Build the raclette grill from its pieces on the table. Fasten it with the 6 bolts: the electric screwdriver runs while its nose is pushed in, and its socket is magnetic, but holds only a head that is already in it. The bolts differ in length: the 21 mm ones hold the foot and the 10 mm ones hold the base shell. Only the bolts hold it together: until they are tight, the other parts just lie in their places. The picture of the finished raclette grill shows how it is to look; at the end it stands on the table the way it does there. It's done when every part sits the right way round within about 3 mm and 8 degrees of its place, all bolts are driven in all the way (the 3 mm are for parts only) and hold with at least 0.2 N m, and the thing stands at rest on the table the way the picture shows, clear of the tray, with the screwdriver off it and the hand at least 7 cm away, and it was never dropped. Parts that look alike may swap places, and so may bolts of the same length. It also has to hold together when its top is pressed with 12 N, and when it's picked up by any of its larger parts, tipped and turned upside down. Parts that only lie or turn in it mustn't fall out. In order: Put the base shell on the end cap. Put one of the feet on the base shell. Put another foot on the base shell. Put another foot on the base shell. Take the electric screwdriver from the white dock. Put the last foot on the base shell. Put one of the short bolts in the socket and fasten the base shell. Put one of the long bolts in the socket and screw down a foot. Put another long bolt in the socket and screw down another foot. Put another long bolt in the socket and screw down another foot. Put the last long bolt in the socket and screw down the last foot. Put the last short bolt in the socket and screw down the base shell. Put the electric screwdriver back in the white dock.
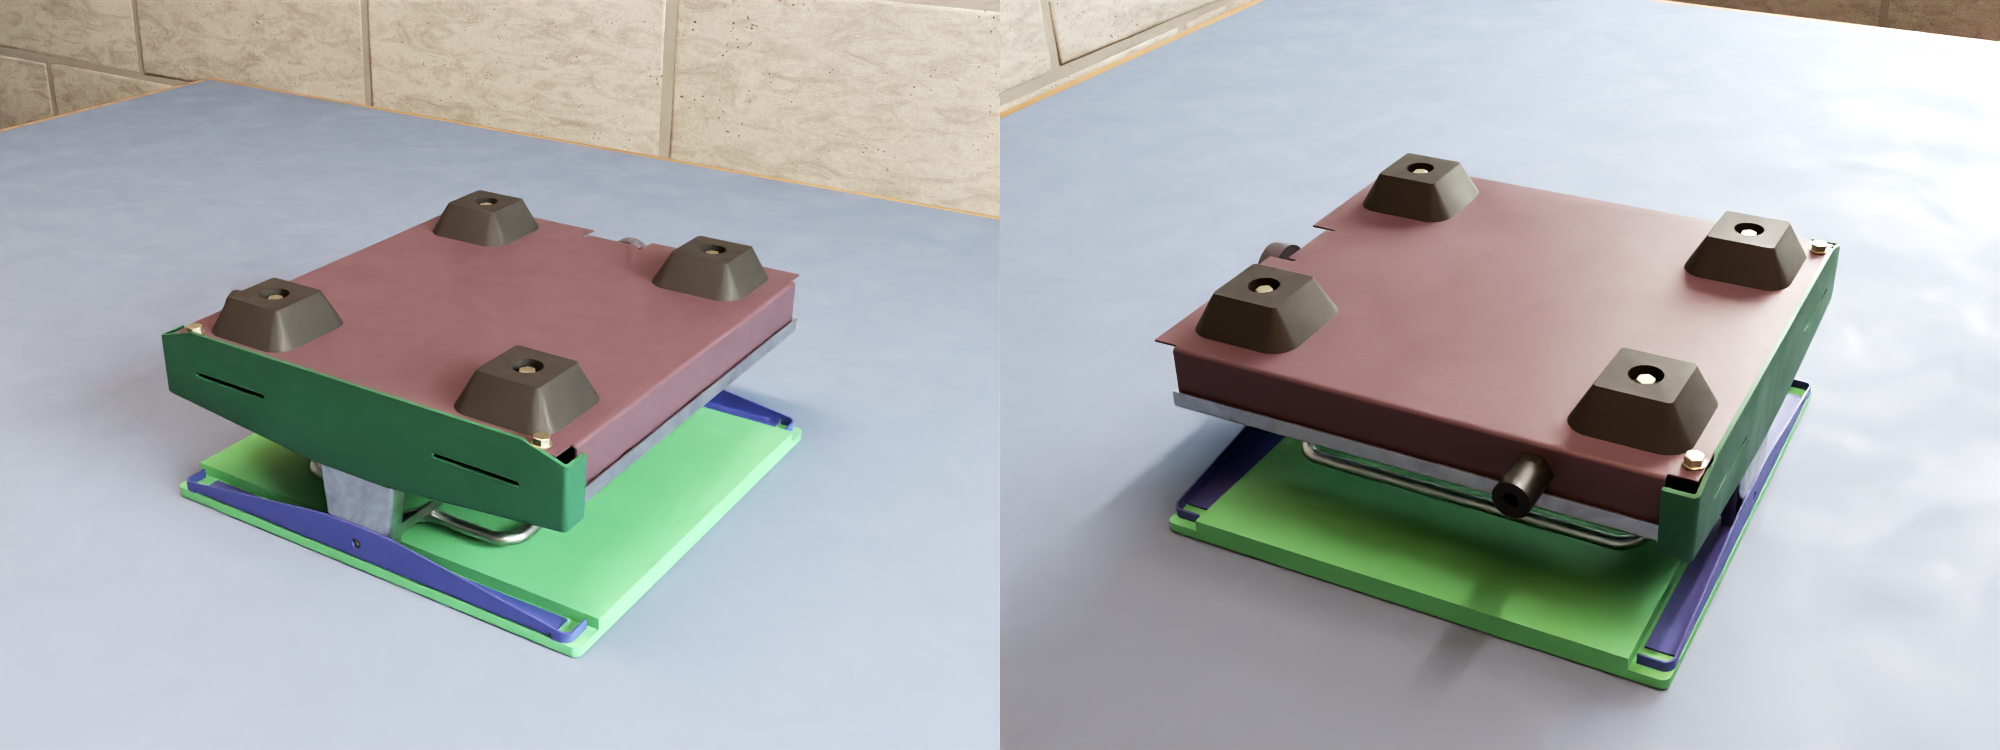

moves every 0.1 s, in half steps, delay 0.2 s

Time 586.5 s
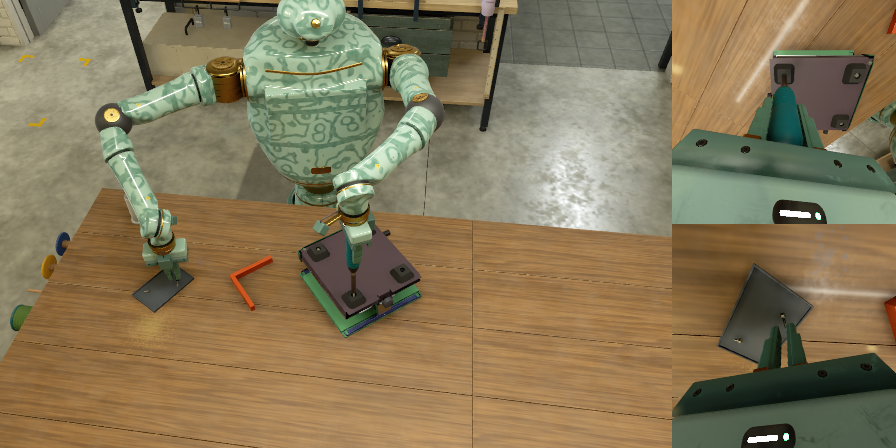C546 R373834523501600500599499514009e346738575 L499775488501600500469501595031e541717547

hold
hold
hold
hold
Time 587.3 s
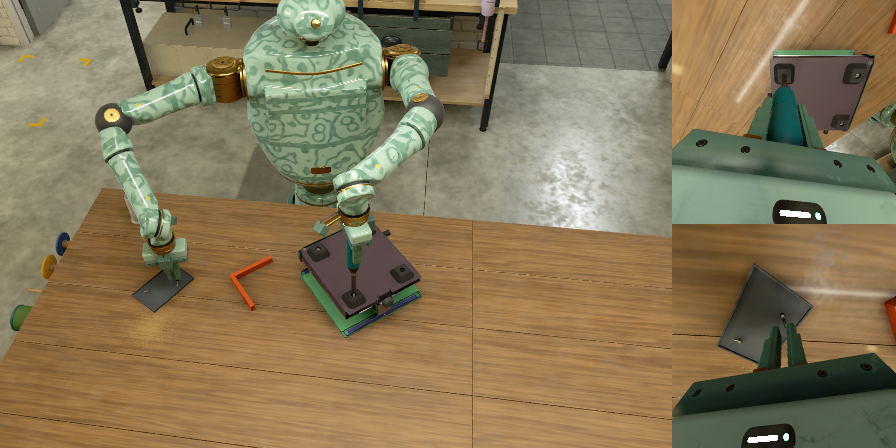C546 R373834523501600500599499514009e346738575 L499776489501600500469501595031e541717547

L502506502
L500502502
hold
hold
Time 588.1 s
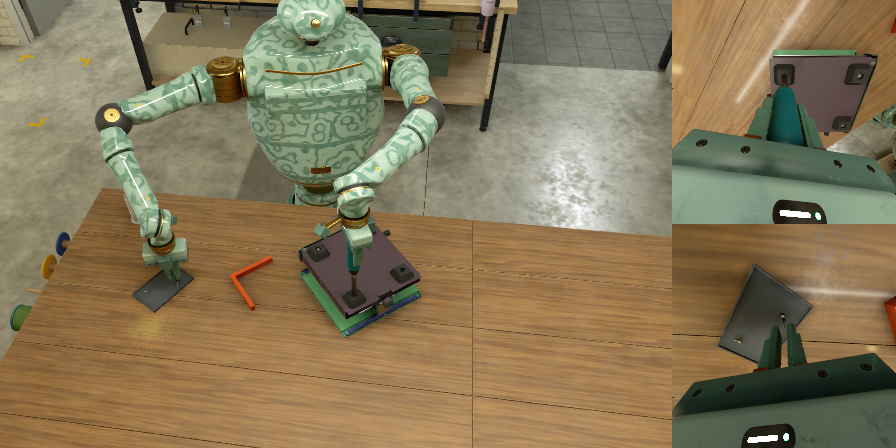C546 R373834523501600500599499514009e346738575 L499778489502600500469501595031e542718547

hold
hold
hold
hold
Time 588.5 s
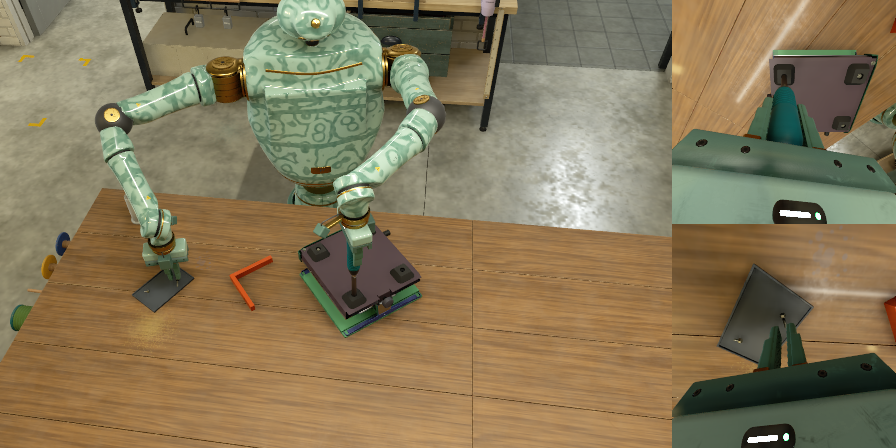C546 R373834523501600500599499514009e346738575 L499778489502600500469501595031e542718547

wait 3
L502500500
L504500498
L504500500
L504500502
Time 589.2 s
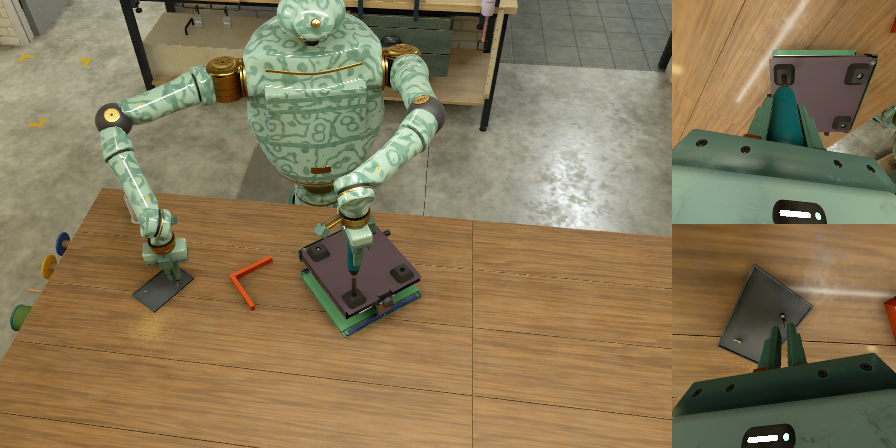C546 R373834523501600500599499514009e346738575 L499778489501600500470501595031e542718547

L500500504
L498500506
L494500504
L494500498
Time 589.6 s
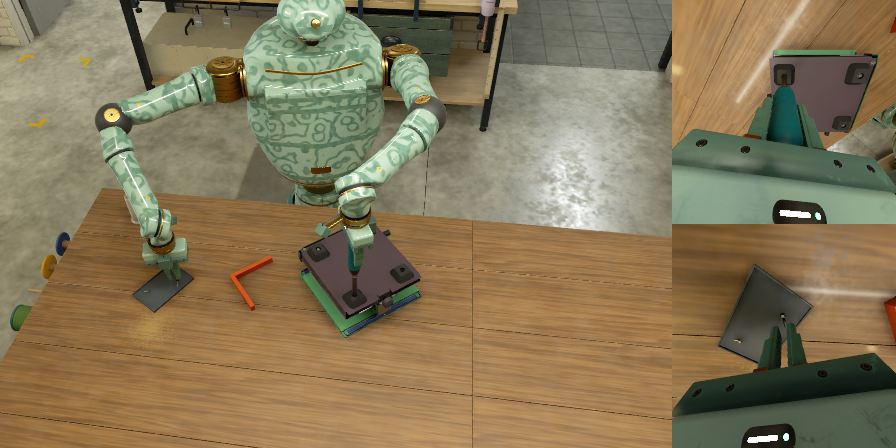C546 R373834523501600500599499514009e345738575 L499778489501600499469501595031e543718547

L496500496
L500500494
L504500496
L506500500
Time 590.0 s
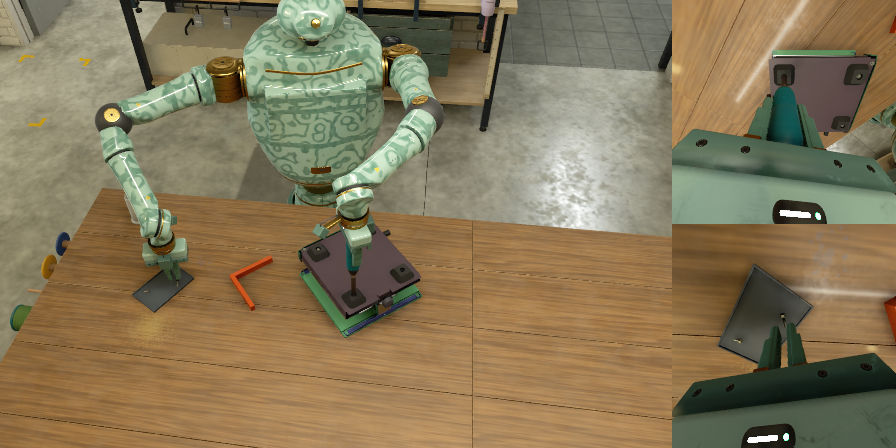C546 R373834523501600500599499514009e346738575 L498778489502600500469500595031e541719547

L506500504
hold
L500500504
hold
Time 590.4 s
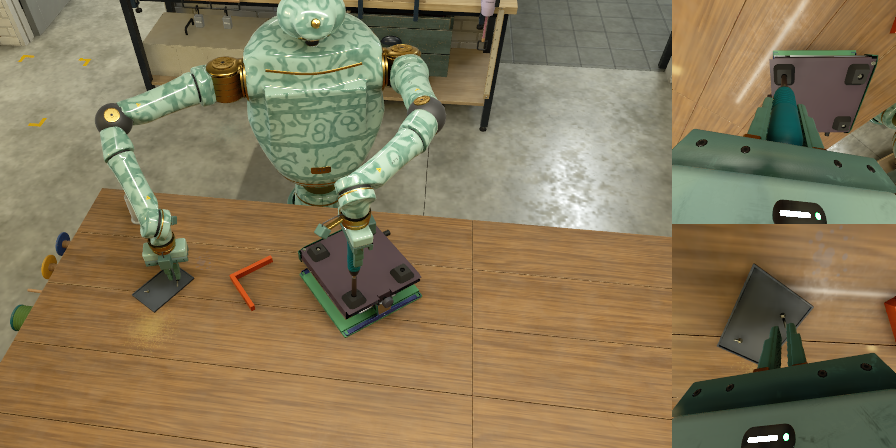C546 R373834523501600500599499514009e346738575 L499778488501600500470501595031e542719547

hold
L500500502
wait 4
Le507562491
hold
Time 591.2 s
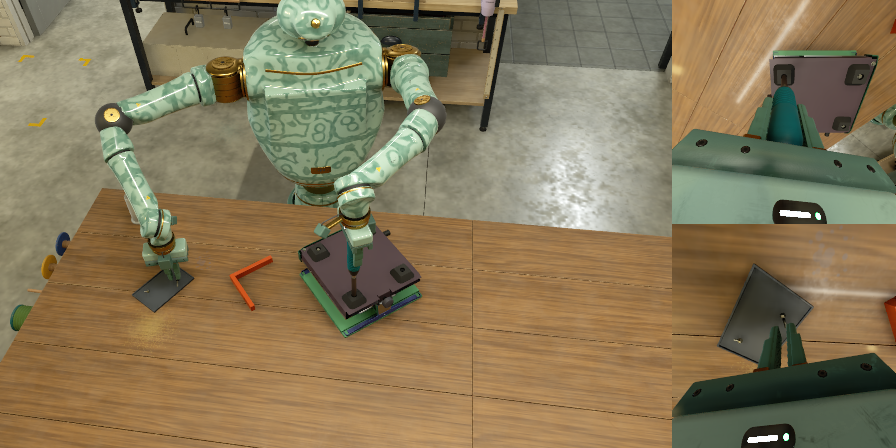C546 R373834523501600500599499514009e346738575 L499778489501600499469501595031e542719547

hold
hold
L500500502
hold
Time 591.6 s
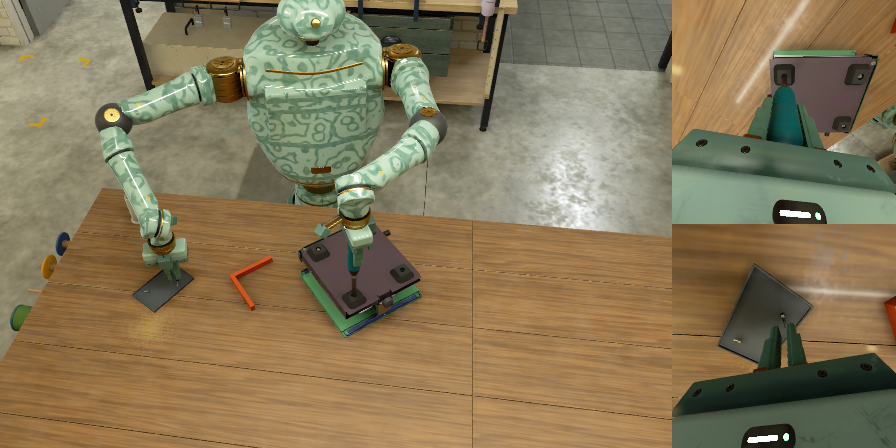C546 R373834523501600500599499514009e346738575 L499778489501600499469501595031e544726546

hold
hold
hold
L500502502
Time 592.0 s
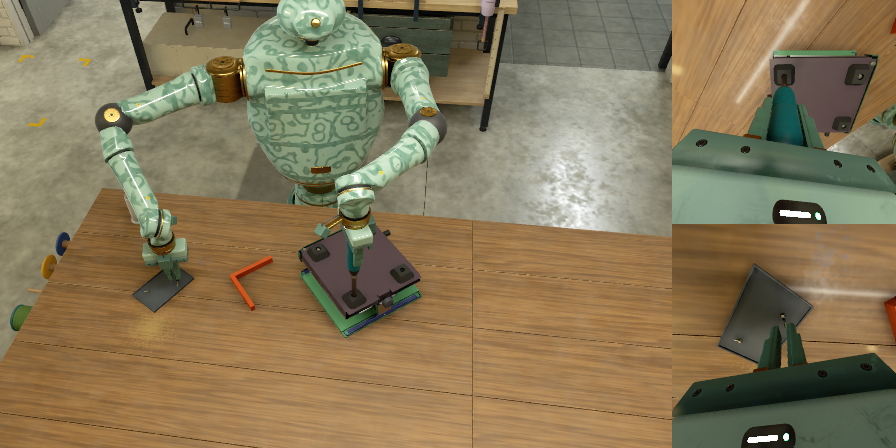C546 R373834523501600500599499514009e346738575 L499778489501600499469501595031e544726546

L500506502
hold
L502506502
L502506502
L502508502
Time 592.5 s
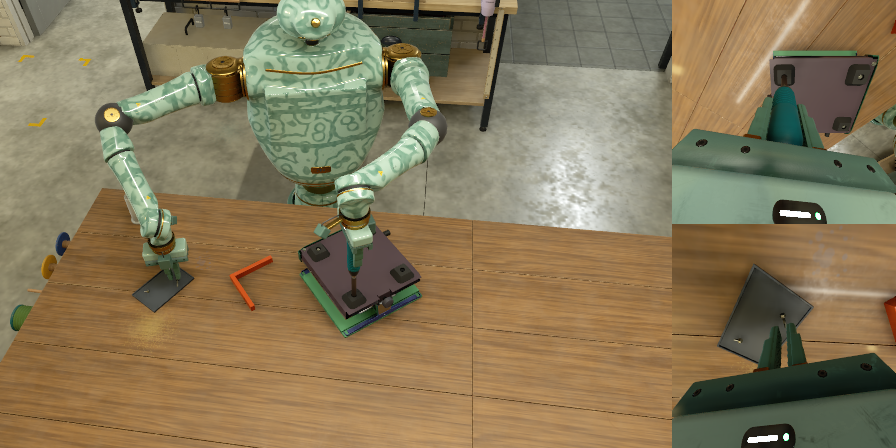C546 R373834523501600499599499514009e346738575 L499778489501600499469501595031e544727546

hold
hold
L500508502
hold
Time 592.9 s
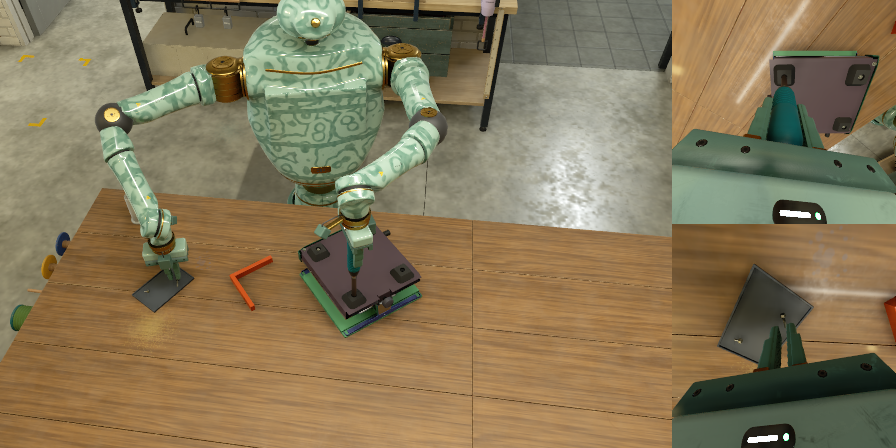C546 R373834523501600499599499514009e346738575 L499779489501600499469501595031e544727546

hold
L502508502
hold
hold
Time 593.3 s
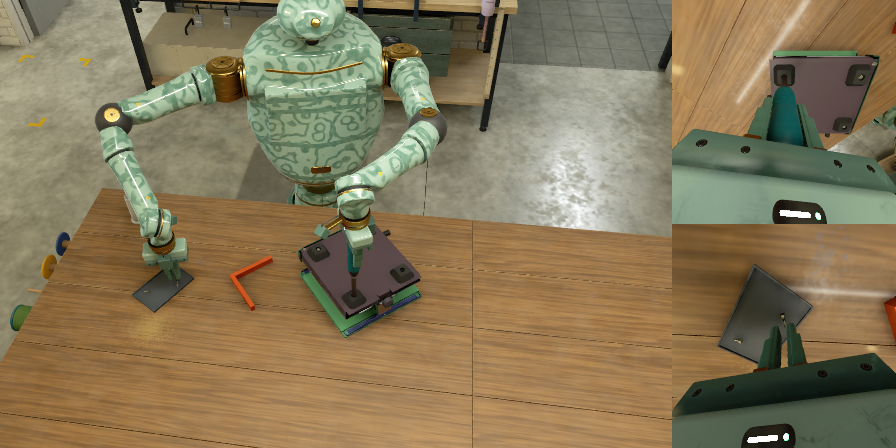C546 R373834523501600499599499514009e346738575 L499779489501600499469501595031e544727546

L500508502
hold
hold
L502508502
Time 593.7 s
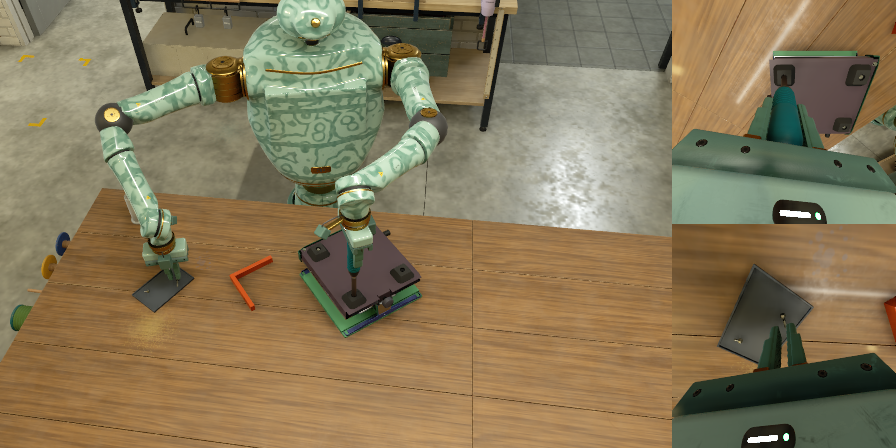C546 R373834523501600499599499514009e346738575 L499779489501600499469501595031e544727546

hold
hold
Le498532498
hold
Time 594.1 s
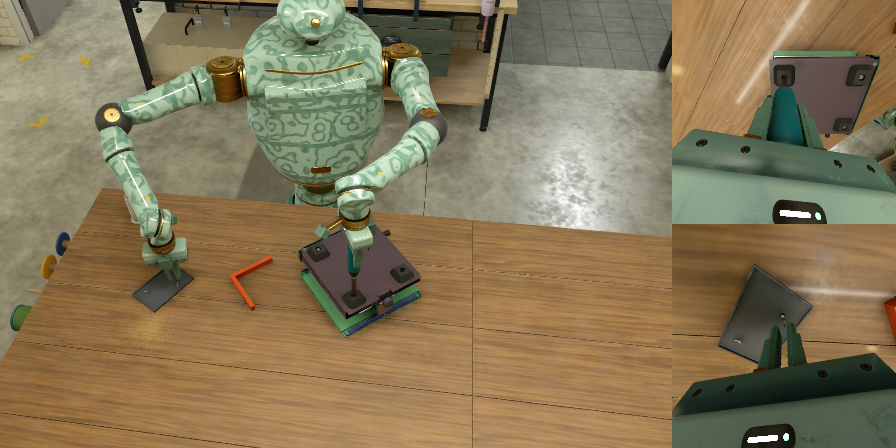C546 R373834523501600499599499514009e346738575 L499779489501600499469501595031e544727546

L502510500
hold
hold
hold
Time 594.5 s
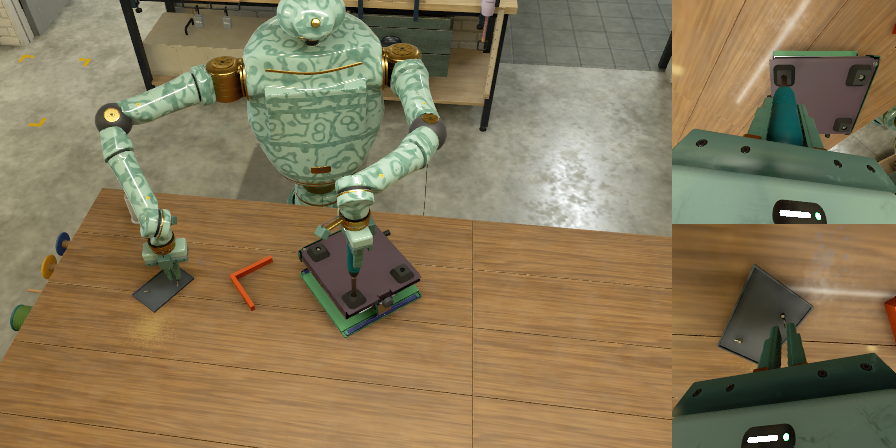C546 R373834523501600499599499514009e346738575 L499780489501600499469501595031e544731546

L502508502
hold
L502510502
hold
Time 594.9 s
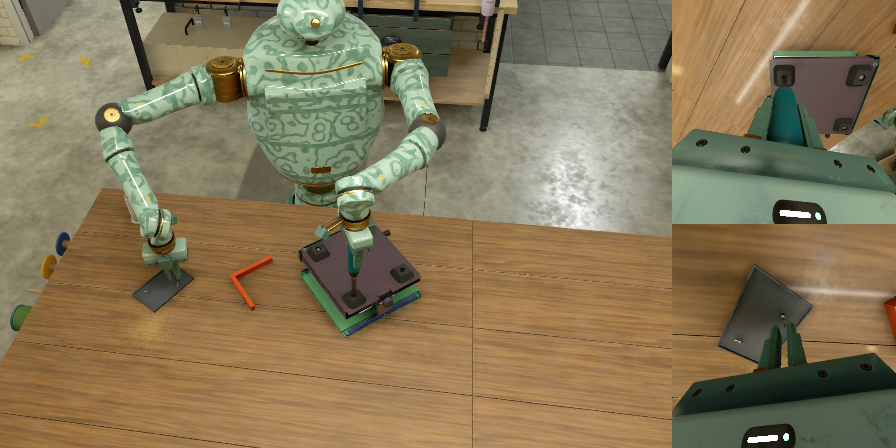C546 R373834523501600499599499514009e346738575 L499780489501600499469501595031e544731546

hold
hold
hold
hold
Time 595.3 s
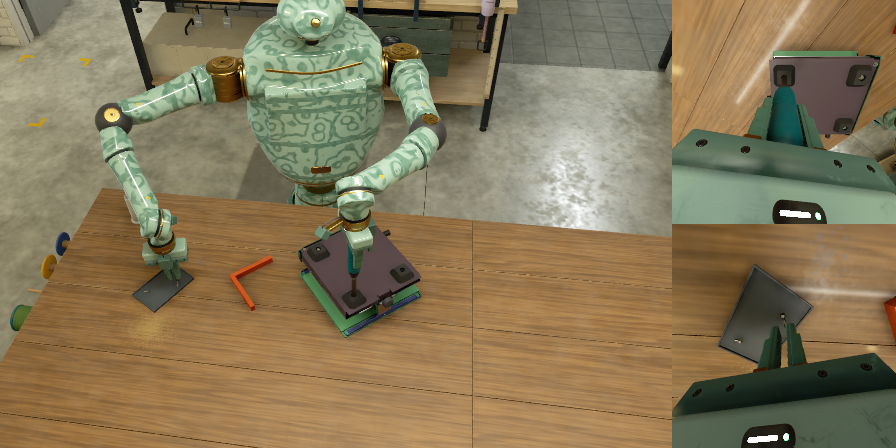C546 R373834523501600499599499514009e346738575 L499780489501600499469501595031e544731546

hold
hold
hold
L500508502
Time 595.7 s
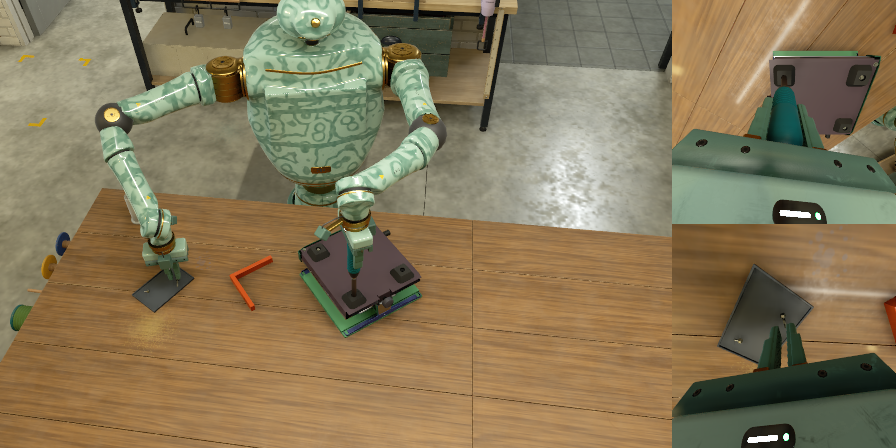C546 R373834523501600499599499514009e346738575 L499780489501600499469501595031e544731546

hold
hold
L502508502
L502510502
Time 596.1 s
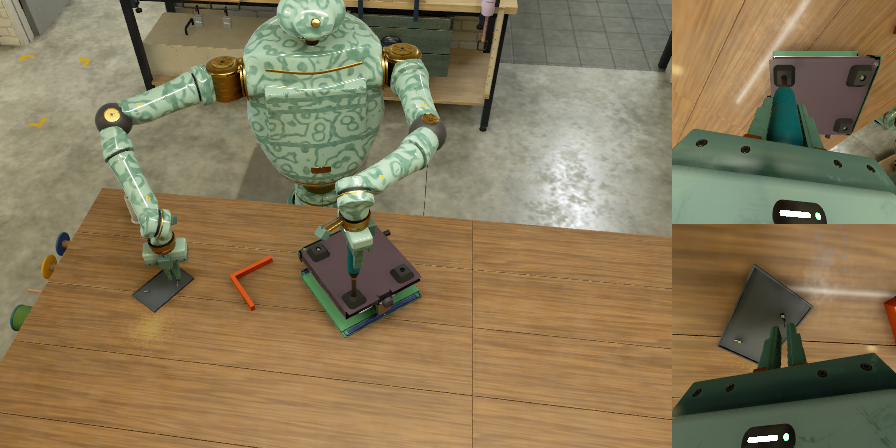C546 R373834523501600499599499514009e346738575 L499780489501600499469501595031e544731546

hold
hold
hold
hold
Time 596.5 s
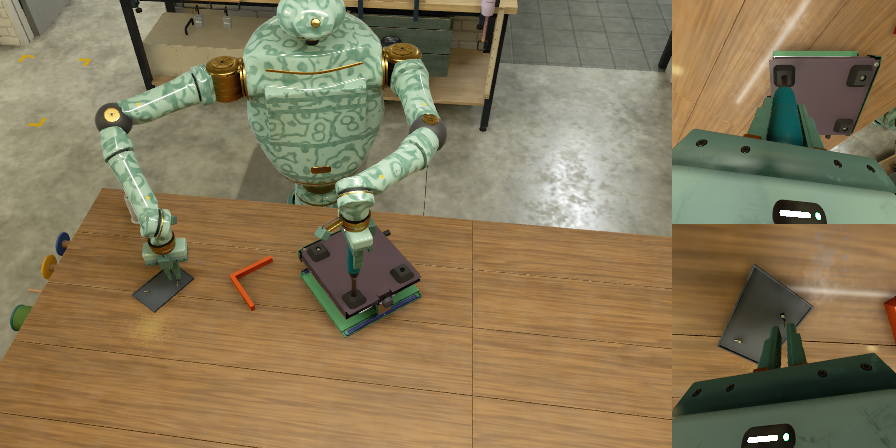C546 R373834523501600499599499514009e346738575 L499781489501600499469501595031e544731546

hold
hold
hold
Le496524498
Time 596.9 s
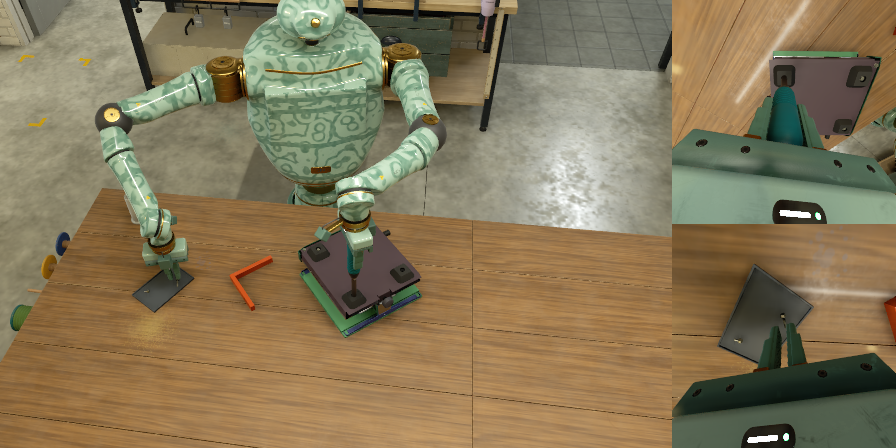C546 R373834523501600499599499514009e346738575 L499781489501600499469501595031e544731546

hold
hold
hold
hold
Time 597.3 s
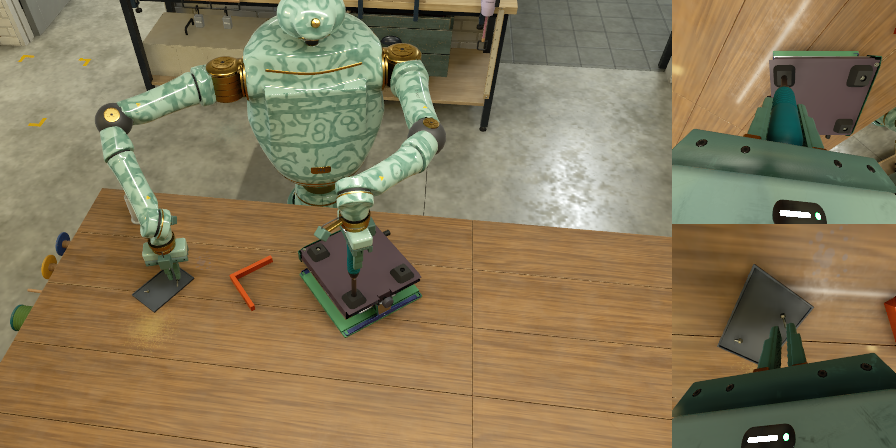C546 R373834523501600500599499514009e345738575 L499781489501600499469501595031e543734545

hold
hold
hold
hold
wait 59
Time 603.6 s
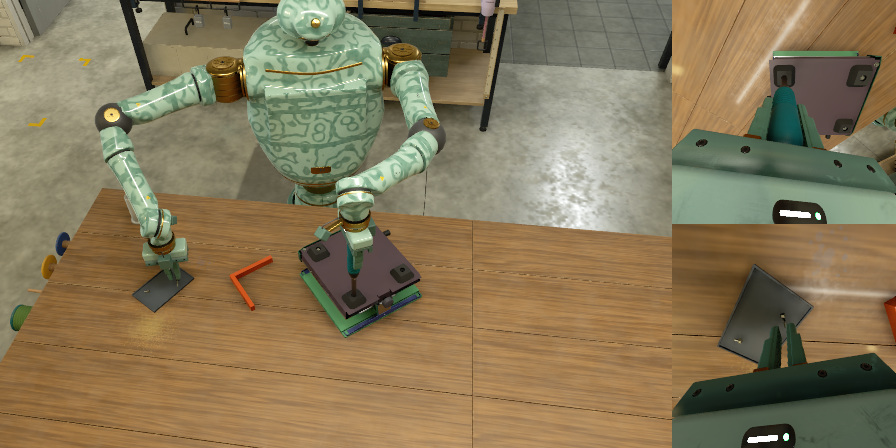C546 R373834523501600499599499514009e346738575 L499781489501600499469501595031e544734545

hold
R500502498 L502506502
R500510496498502500500 L502504502
R500518494498504500500 L502498502
R498526494500504502500 L502492502
R498530496500504502500 L502482502
R500526498 L504462500
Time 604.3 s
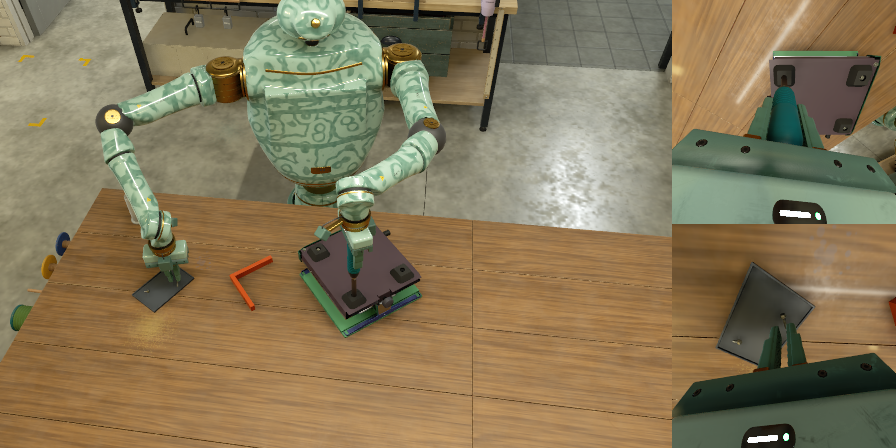C546 R373836522501600499599499512009e346739574 L499780489501600499469501595031e544734545

R500518502 L504448500
R500512502 L500456502
L500472502
R500506500
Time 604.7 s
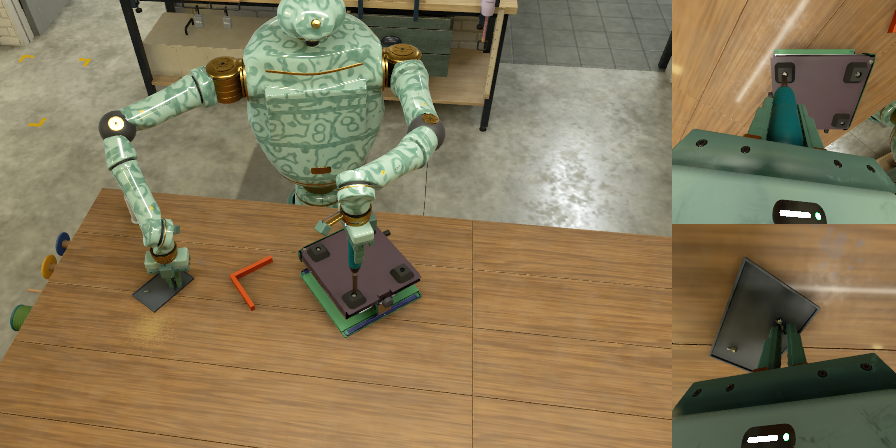C546 R373842521501600499599500510009e348741572 L500774488501600500469500595031e542730545

hold
R500506500500500500503
R500506500500500500503
R502506500500500498496
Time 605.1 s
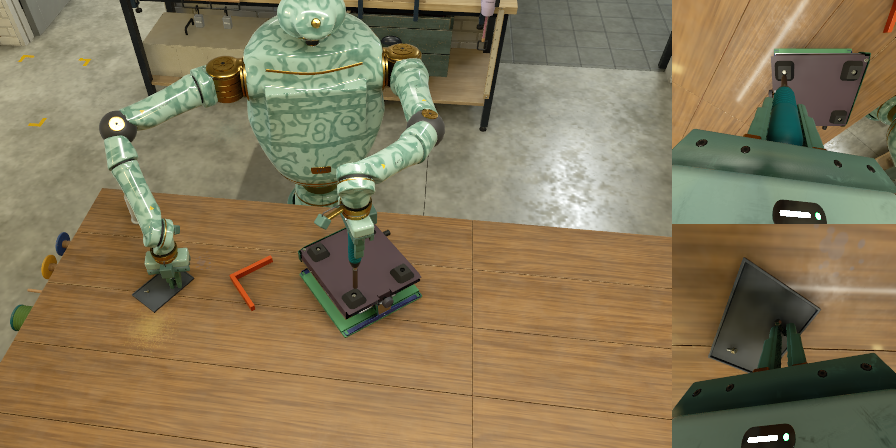C546 R373842521501600499599499510009e348741572 L500770489501600500469501595031e542728546

hold
R498506500498500500500
R498506500498500500495
hold
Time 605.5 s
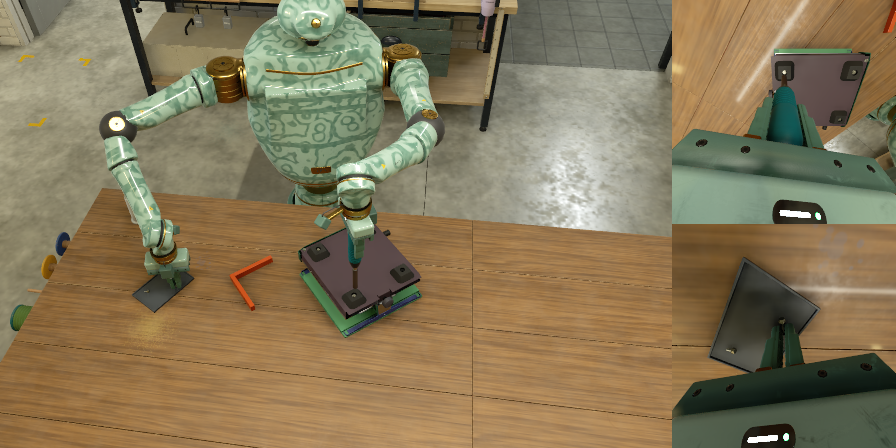C546 R373842521501600500599499510005e348741572 L500771489501600500469501595031e542728546

hold
hold
hold
hold
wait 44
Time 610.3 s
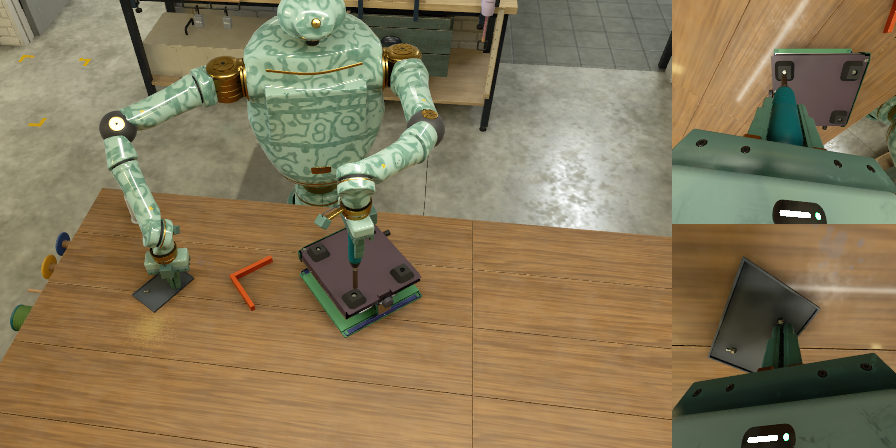C546 R373842521501600499599499510002e348741572 L500771489501600500469501595031e542728546

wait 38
R500498502 L497490508498506504500
R500486502 L494478523497512512500
R516468501500506498500 L492474551496522524500
R542450501502518494500 L488482583495534538500
R572448497503534490500 L484490604489542545500
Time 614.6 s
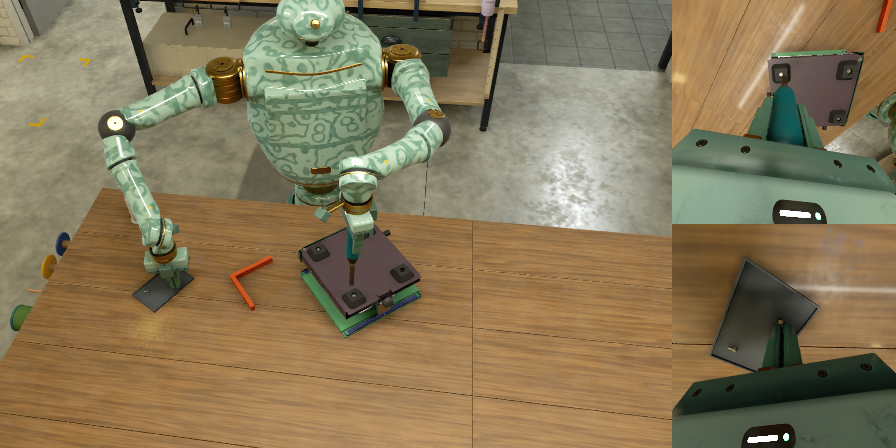C546 R373840521501600499600499510002e347741572 L498768491495600498475501597031e546728546

R598458495505548486500 L480494612485544547500
R612464494507554481500 L483496598487536539500
R614466499507554481500 L489500569490526527500
R612464502509554481500e522496470 L495502538495516516500
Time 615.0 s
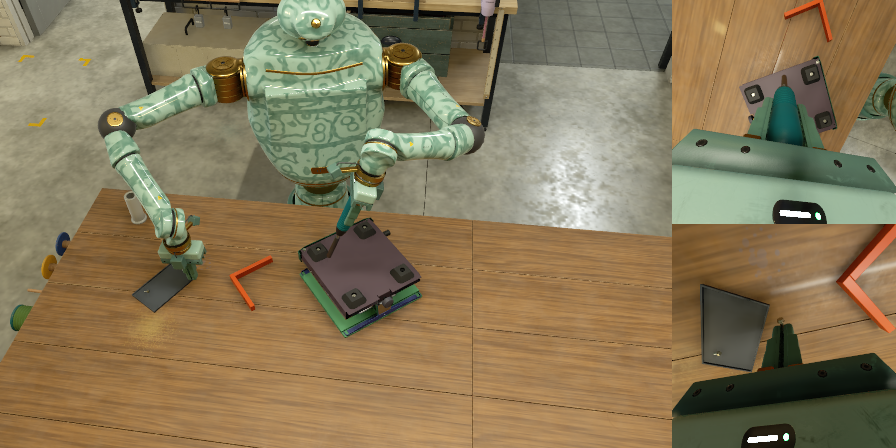C546 R390830520509600500598491482002e348738571 L494766512464593494503508600031e568739553

R608464500511554481500 L497500516499506508500
R610466496515554481500
R614468494517554481500
R616466495517552481500
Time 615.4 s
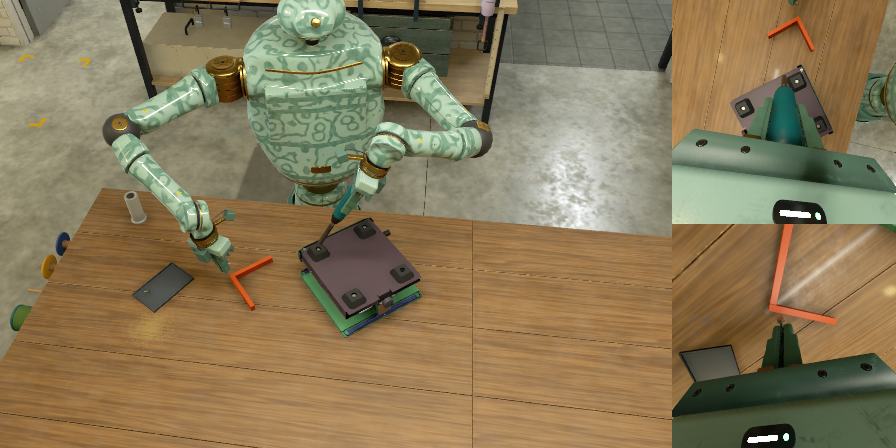C546 R414823520523597500581481444002e353738565 L493766519454589494511512599031e575746558

R616462499517552483500
R614462501519552483500
R612462498523552482500
R610464494525552482500e547510462
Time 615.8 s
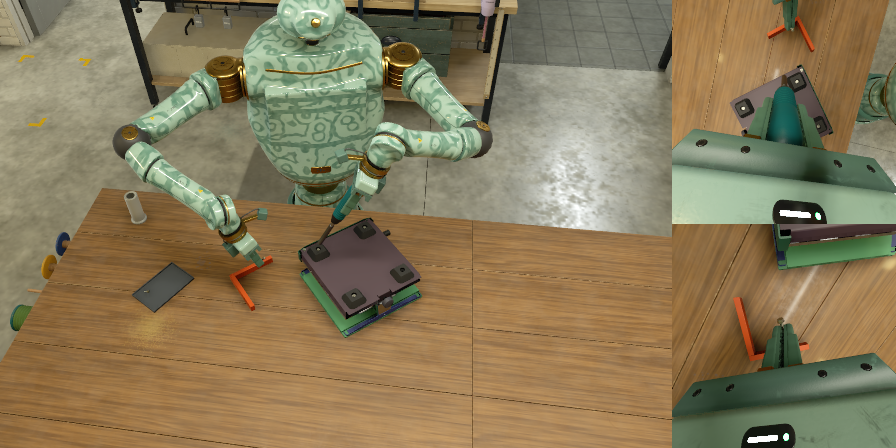C546 R439815519535594502551482416002e361740556 L493767519454589494511512599031e575746558

R608468494525550482500
R598468497521540484500
R580470500511526491500
R558476502506512496500
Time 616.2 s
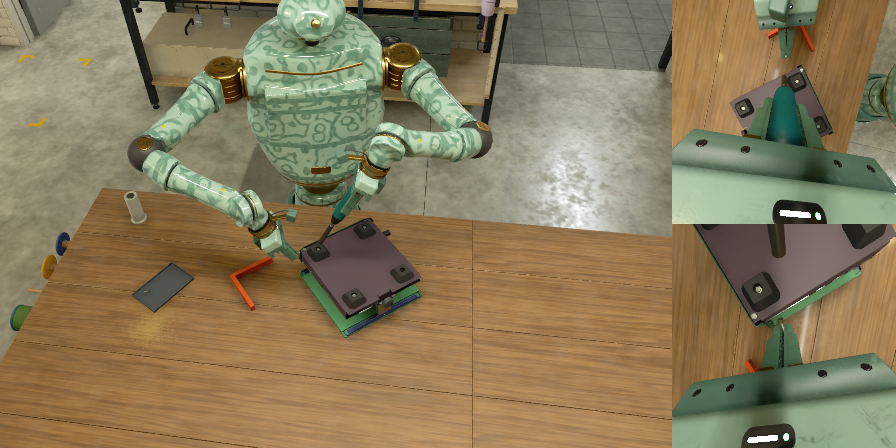C546 R463808518547588504516495401002e371743548 L493767519454589494511512599031e575746557

R536484503502504498500
R518490503
hold
hold
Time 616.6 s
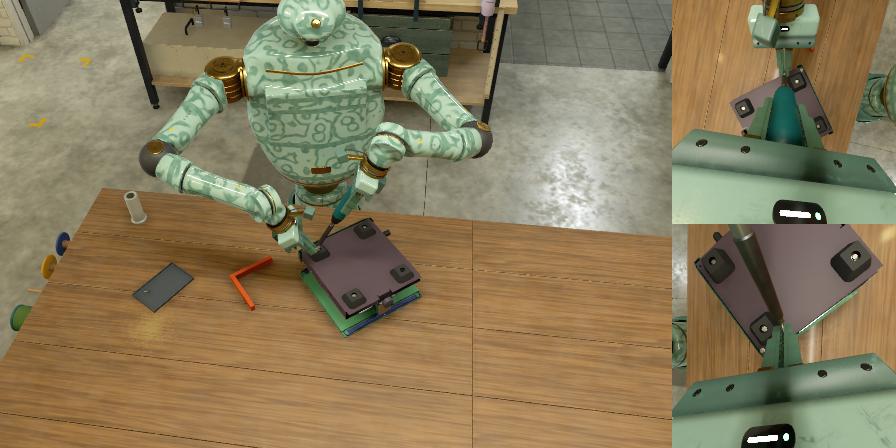C546 R474803518550586503507499400002e379743544 L493767519454589494511512599031e575746558

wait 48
R500496500
R498492498498500498500
R500490498
R500490500498502500500
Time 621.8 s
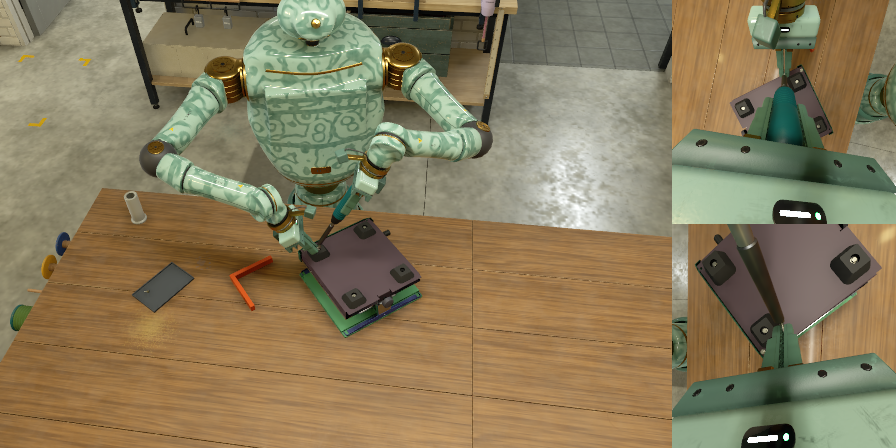C546 R474803518550586503508499400002e379743544 L493767519454589494511512599031e575746558

R502492500
R504490502
R502490502
R498490502
